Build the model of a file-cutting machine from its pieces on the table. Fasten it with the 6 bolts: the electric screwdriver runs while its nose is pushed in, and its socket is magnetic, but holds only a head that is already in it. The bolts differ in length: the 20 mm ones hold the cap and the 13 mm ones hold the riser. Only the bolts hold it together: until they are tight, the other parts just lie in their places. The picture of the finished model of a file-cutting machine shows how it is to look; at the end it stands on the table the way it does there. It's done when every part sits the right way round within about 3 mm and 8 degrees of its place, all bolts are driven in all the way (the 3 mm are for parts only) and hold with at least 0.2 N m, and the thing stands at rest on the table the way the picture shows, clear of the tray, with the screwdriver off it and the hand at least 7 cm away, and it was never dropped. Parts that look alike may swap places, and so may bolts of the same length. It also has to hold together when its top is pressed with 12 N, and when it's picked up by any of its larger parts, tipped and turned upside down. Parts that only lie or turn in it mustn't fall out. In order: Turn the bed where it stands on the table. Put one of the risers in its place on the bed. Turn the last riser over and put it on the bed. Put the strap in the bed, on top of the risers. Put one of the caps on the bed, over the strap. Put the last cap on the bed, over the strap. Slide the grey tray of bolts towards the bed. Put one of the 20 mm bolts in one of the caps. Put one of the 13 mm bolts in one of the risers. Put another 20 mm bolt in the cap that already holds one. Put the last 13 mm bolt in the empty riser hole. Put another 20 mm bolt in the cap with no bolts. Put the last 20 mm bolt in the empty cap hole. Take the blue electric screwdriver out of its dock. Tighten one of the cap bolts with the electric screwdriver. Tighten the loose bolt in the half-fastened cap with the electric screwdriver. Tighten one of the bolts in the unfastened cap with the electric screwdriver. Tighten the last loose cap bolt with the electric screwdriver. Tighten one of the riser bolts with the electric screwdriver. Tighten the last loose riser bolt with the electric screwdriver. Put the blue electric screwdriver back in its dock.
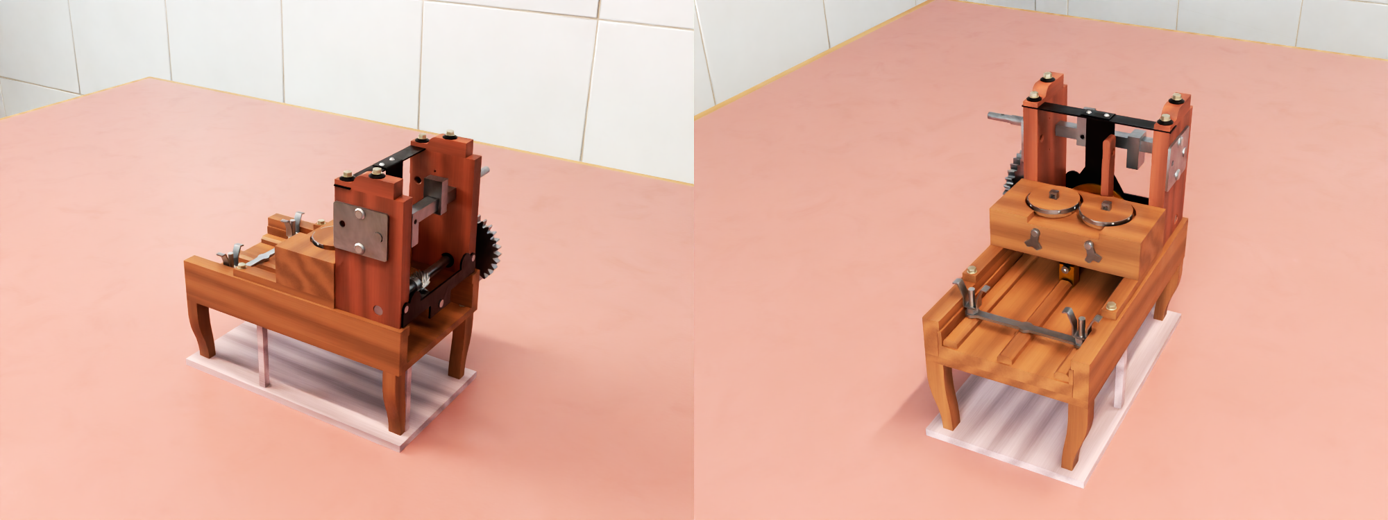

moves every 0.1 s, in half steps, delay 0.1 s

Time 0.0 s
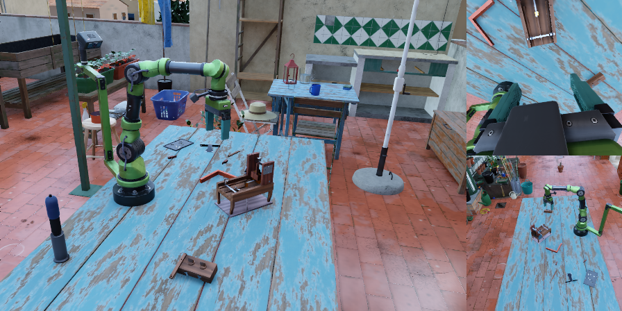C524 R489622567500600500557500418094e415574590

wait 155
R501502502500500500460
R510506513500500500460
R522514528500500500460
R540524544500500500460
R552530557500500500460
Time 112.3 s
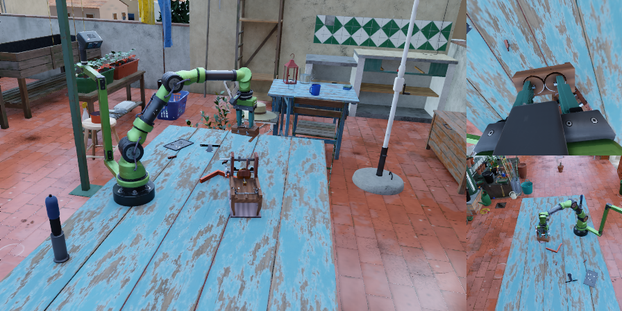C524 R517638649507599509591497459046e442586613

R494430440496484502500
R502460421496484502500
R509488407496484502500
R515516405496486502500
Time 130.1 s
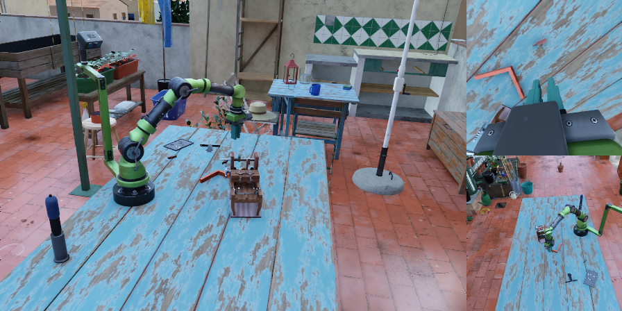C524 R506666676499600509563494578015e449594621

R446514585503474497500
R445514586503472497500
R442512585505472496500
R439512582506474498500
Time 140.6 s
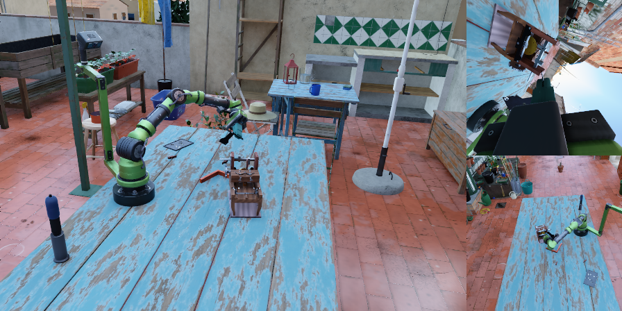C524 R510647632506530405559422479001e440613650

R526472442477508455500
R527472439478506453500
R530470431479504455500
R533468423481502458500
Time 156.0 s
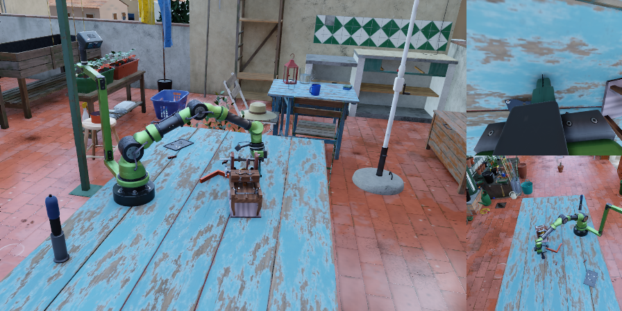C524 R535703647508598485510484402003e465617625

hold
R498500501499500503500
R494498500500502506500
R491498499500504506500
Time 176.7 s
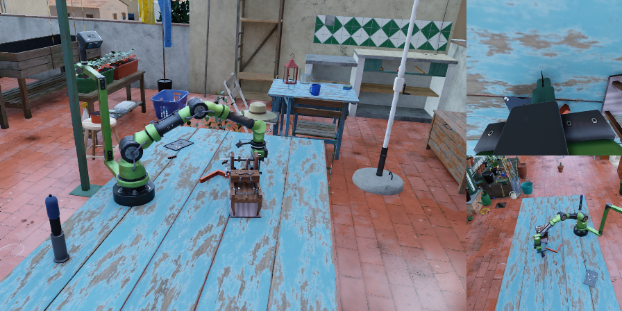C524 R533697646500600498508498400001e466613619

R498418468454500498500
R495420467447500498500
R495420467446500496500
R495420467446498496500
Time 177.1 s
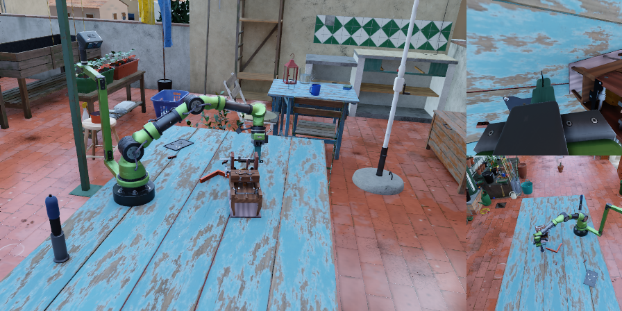C524 R532679639501594467508467406001e462612627

R497420467447500498500
R497424467447500498500
R494426466445500497500
R492424460445500497500
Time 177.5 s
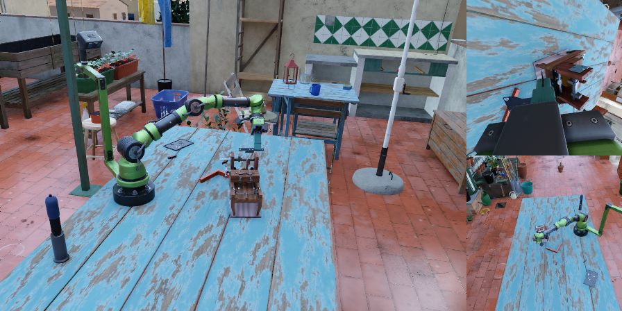C524 R532661632504574433507433426001e460618635

R491424456446500496500
R488428451446500496500
R488434444447500498500
R485444437447500498500
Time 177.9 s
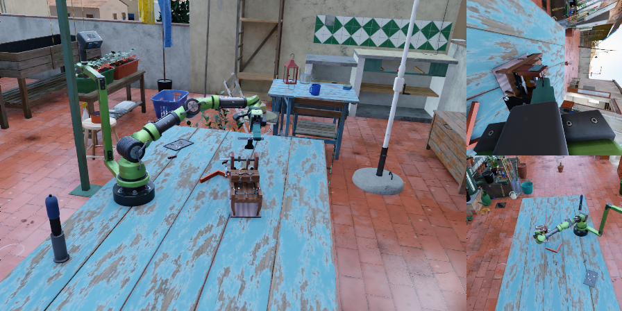C524 R530645622506541409505409459001e456620641

R480456430447500498500
R477470429458500498500
R479482433473500498500
R486500452487500499500e493476488
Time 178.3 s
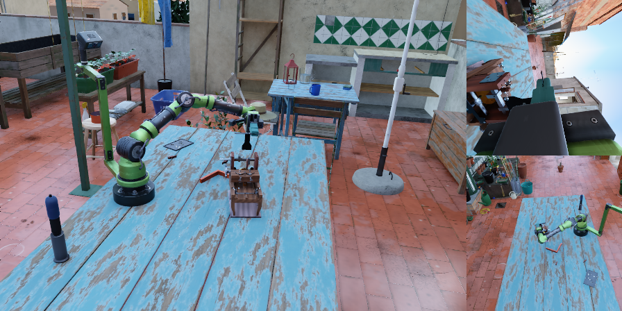C524 R525635607506505400504400495001e449613644

R492516475
R496516491
R499508498
hold
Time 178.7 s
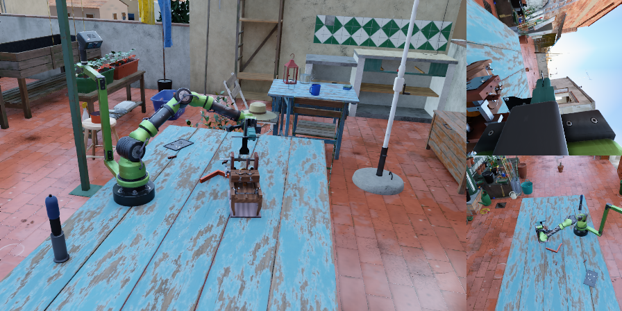C524 R523636600506499400503400501001e448610642

hold
hold
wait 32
R502506499
R502516499
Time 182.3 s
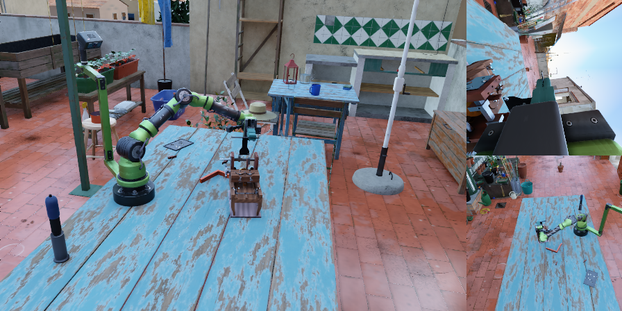C524 R523636600506499400503400501001e448610642

R502530499502500499500
R503540497504500498500
R503546497
R502550499
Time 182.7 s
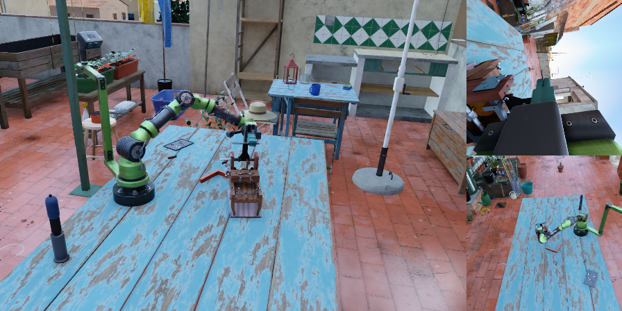C524 R524644599506501400503400500001e450612642

R502544499
R501534497
R498524496
R498518496
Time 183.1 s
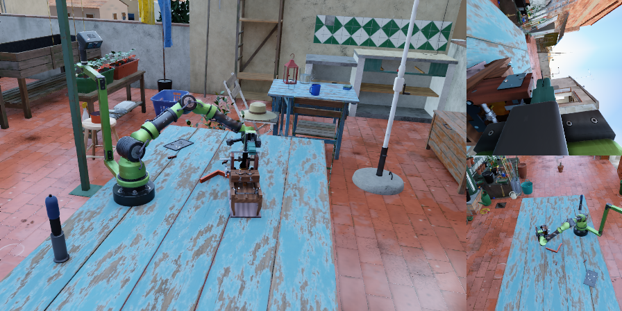C524 R524652599506501400503400500001e452617643

R500514496
R502512495
hold
R500502500
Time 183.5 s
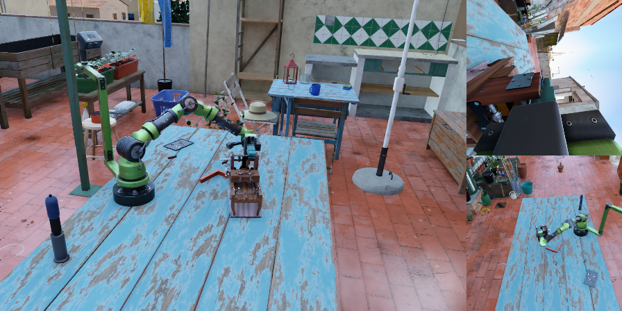C524 R524655598506501400503400500001e453618643

hold
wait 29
R502504499
R502506499
hold
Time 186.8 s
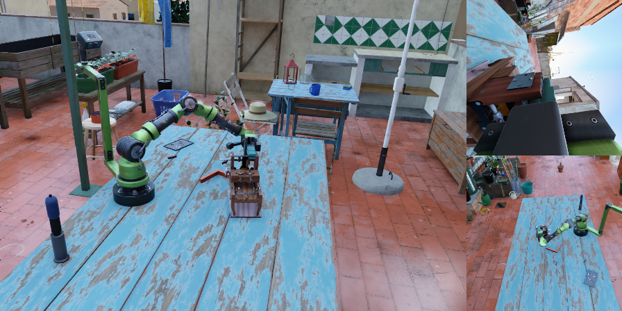C524 R524656598506501400503400500001e453618643

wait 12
R501502502
R501500502500500500514
R501500502500500500508
hold
hold
hold
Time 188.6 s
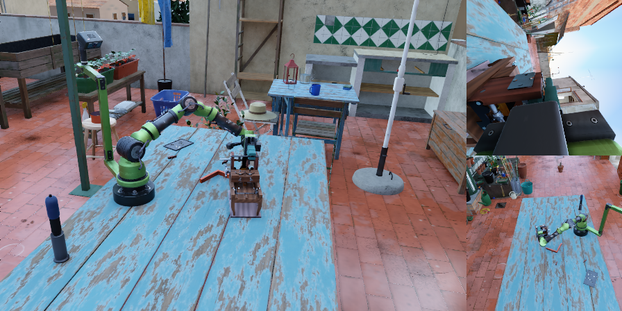C524 R524656598506500400503400500015e453619643

R502500499
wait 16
R501500502
R499498518
R497496534502500499500
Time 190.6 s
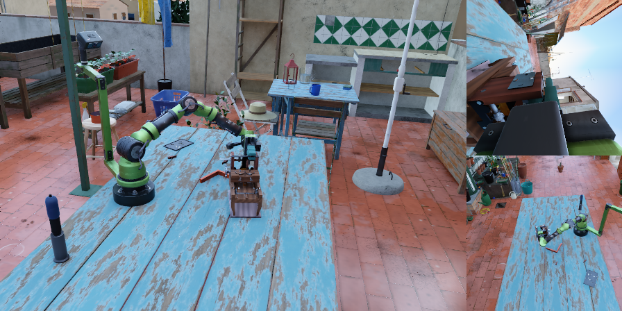C524 R524656599506500400503400500008e453619643

R493494540511500500500
R487492536522500502500
R488490518536500503500
R491492499546500502522
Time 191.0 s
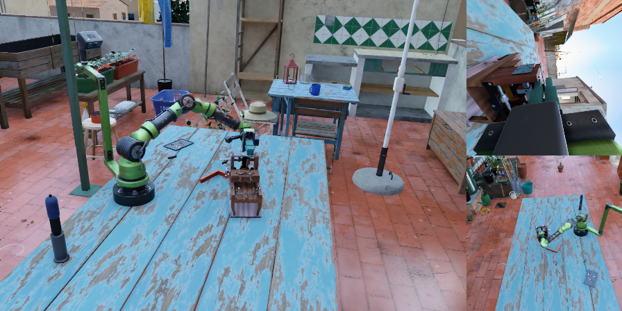C524 R522654607506513401503401487008e451617644

R492494492551500503500
R494494490553500502500
R494494490553502502500
R492494492552502505500
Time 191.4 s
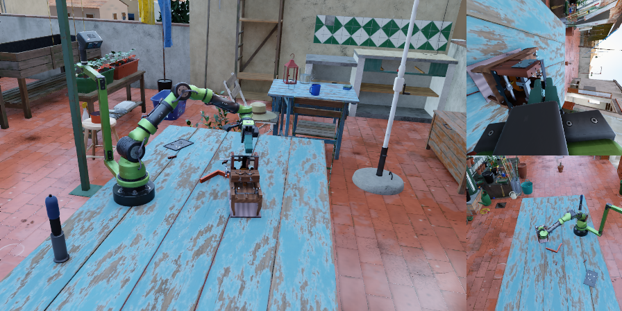C524 R520653605506550413505413450016e448601634

R492494492552500505500
R494494490553500502500
R495496489553502502500
R495496489552502505500
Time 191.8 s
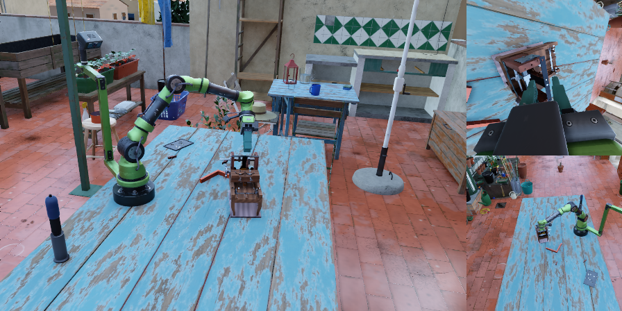C524 R519652603504580440506440420030e444590620

R494496490552500505500
R492496490551500503500
R494496492550502501500
R494496492546502502500
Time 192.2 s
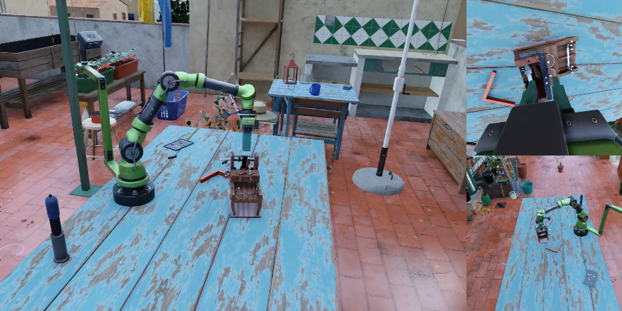C524 R518651601501597476506476403030e441584607

R494496492536500503500
R497496493524500501500
R498498496512500502500
hold
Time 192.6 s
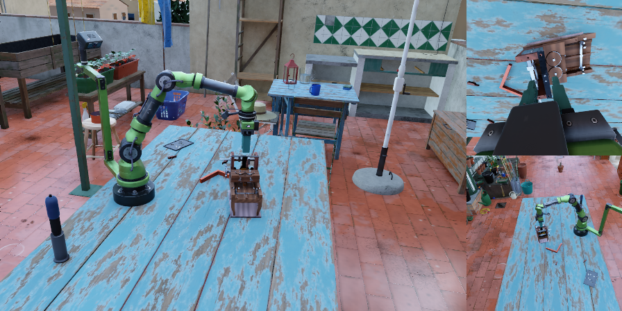C524 R517650599500600500506500400030e439582600

hold
R499500498500500500500
hold
hold
hold
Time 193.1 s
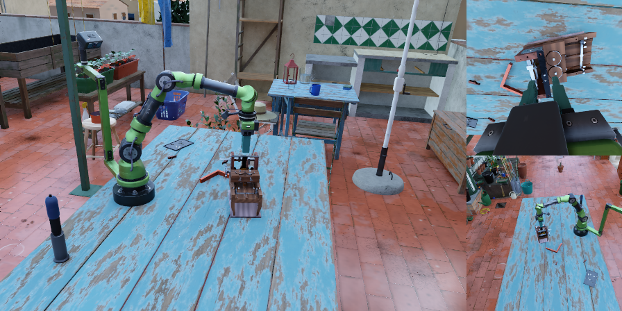C524 R517650599500600500506500400030e440582599

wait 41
R500502500
R501512502
R501524502
R500526500
R500524500
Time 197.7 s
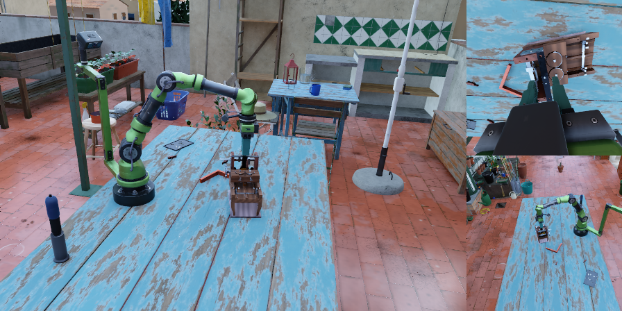C524 R517653599500600500506500400030e440582600

R500522500
R500516500
R500508500
hold
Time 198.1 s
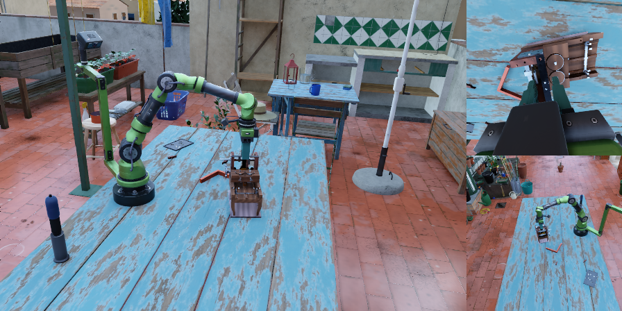C524 R517657599500600500506500400030e441583600

hold
R500500500500500500470
hold
hold
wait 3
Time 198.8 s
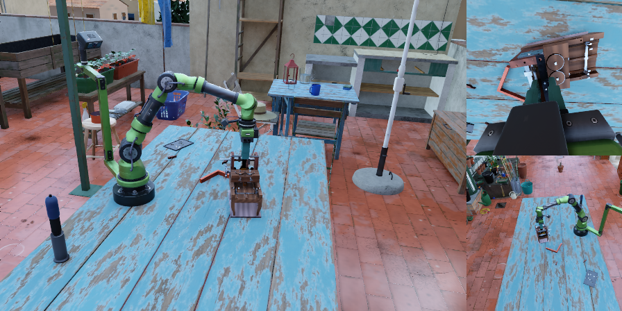C524 R517657599500600500506500400013e441583600

hold
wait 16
R497500499
hold
R497500499
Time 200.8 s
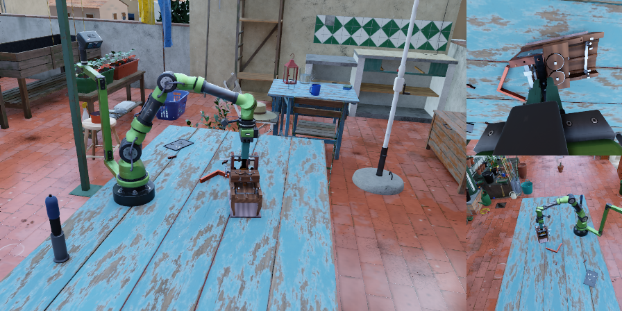C524 R516657599500600500506500400012e441583600

hold
hold
hold
R500500500500500500518
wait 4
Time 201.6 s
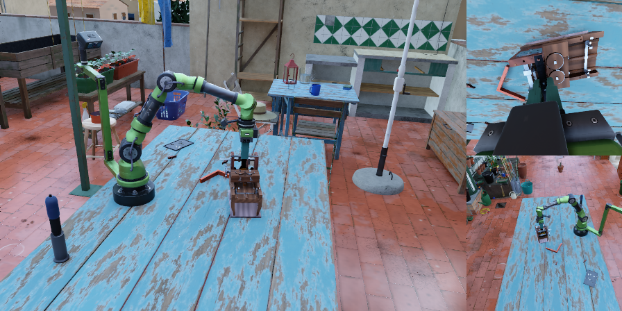C524 R516657599500600500506500400012e440583600

hold
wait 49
R502500499
R504500500500500500470
hold
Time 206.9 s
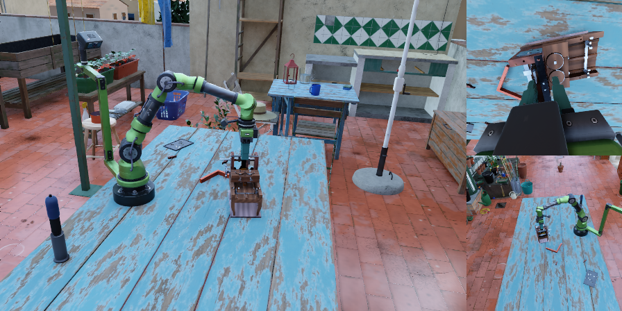C524 R516657599500600500506500400030e440583600

hold
hold
hold
hold
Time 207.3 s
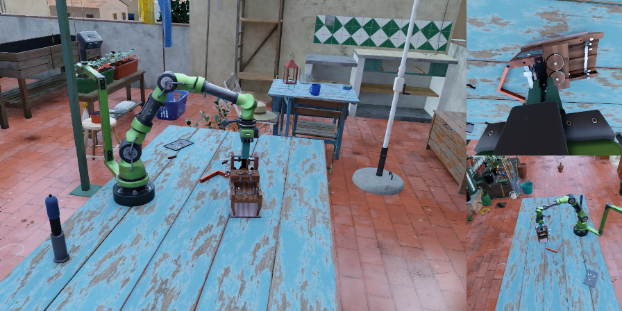C524 R517657599500600500506500400012e441583600

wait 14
R502500499
hold
R504498498
hold
hold
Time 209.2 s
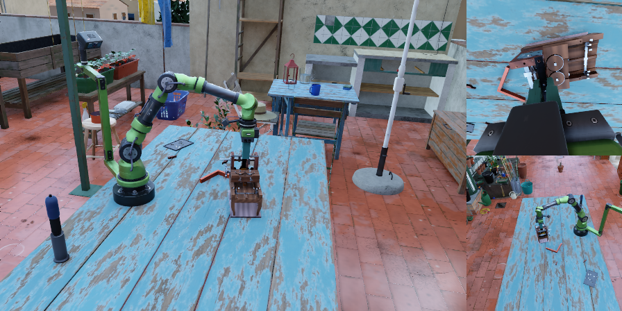C524 R517657599500600500506500400012e441583600

hold
R500500500500500500518
hold
hold
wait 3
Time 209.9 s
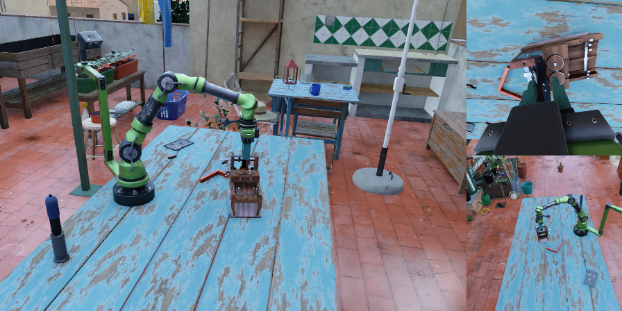C524 R517657599500600500506501400030e441583600

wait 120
R500498500
R500486504
R499470513500500500532
R496468543500502500500
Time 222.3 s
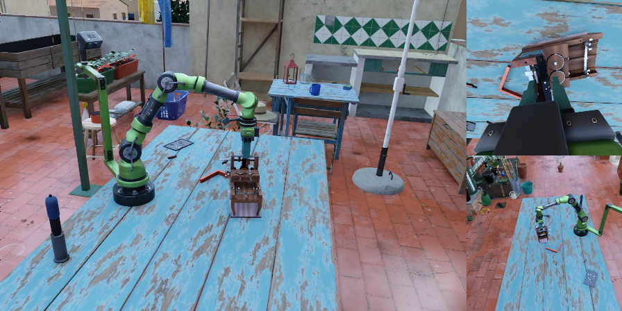C524 R517655600500600500506501400030e441583600

R496472573501506502500
R496478595502512506500
R495486604503516507500
R496492606503516507500
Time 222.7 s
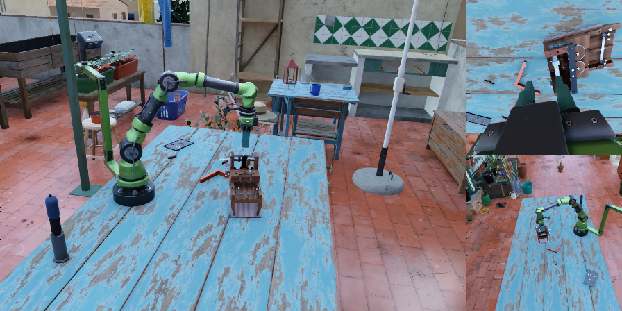C524 R516649617497600502499502400047e441583604

R495498602503516507500
R489512598501516508500
R483526596501516508500
R479540591503518507500
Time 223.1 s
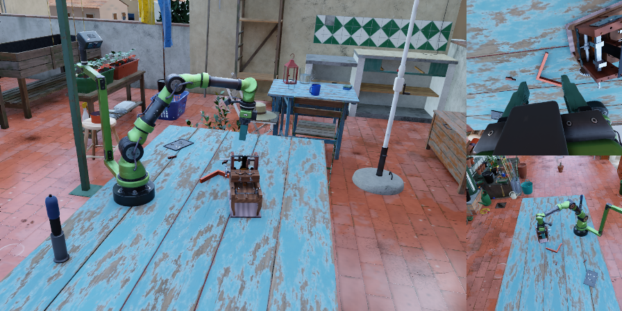C524 R514650640491600503487502401062e445588612

R476550583503518507500
R476558577503516507500
R475564575503516507500
R472568574501516508500
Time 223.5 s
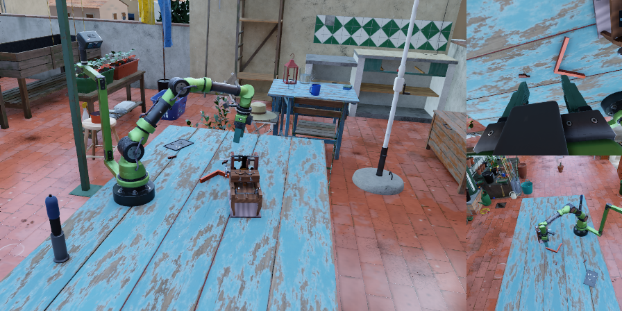C524 R509662658486599507473503404062e448593620

R471568571501516508500
R471570566501516508500
R470572564501516508500
R471568562500512506500
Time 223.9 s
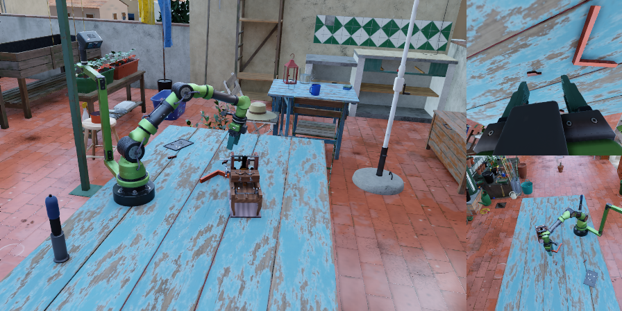C524 R503678674480598509461501408062e450600629

R475562554502508504500
R482552535
R490538517
R495520509
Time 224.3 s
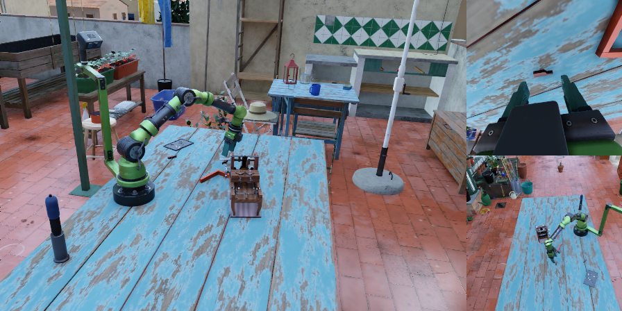C524 R498691683478597510456500410062e451606635

hold
hold
hold
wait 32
R498504501499500498500
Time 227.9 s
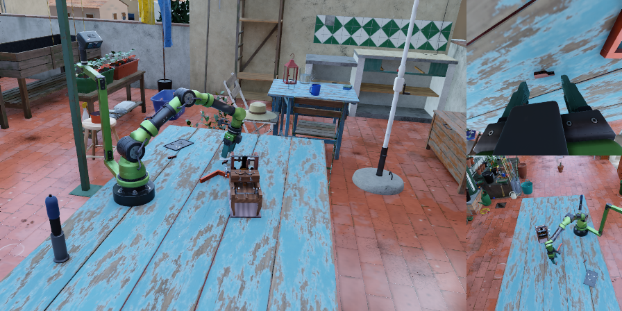C524 R498692684478597511457500410062e451607636

R493510503494502492500
R489518505491502482500e477486512
R486526508486502471500
R484530509484504466500
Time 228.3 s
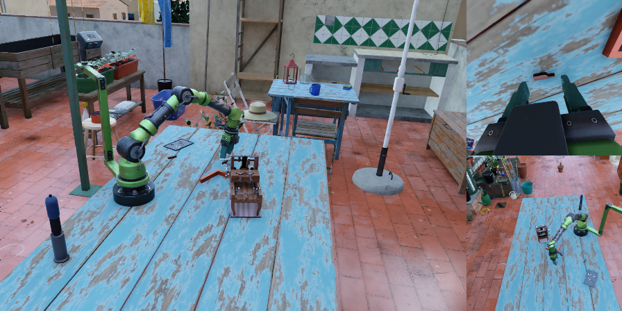C524 R496695685488599506456500410062e449606638

R488532507485504469500
R493530503490502480500
R496524502496500491500
R500516500498500496460
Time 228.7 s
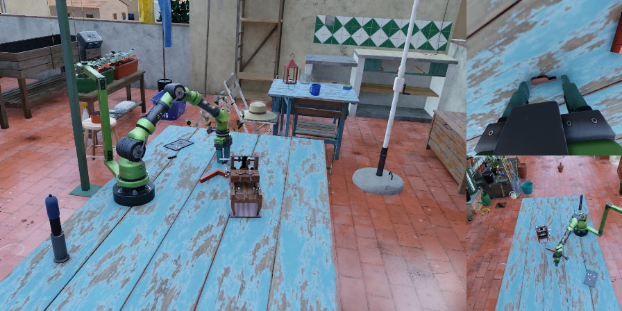C524 R493702686507600496454500411062e440604644

R500508500500500500460
R500502500500500500460
R500500500500500500460
R500500500500500500490
